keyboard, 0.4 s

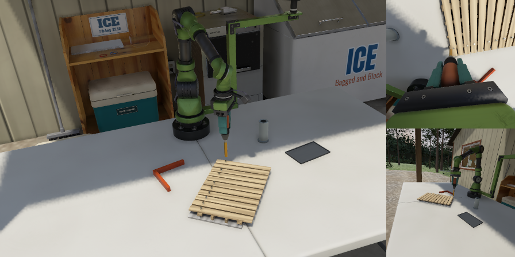R 64 689 1222, 0 100 0, -36 0 -93, 33. Camera 1622, -4 49 87, 100 8 0

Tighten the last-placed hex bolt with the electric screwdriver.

> a1 f1 s3 x33
